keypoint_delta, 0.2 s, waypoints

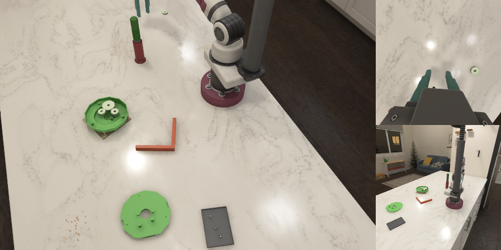R -211 884 1328, -3 100 4, 79 0 62, 37. Camera 943, -1 80 61, 100 1 0

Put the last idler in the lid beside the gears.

R536502532498500509505499498
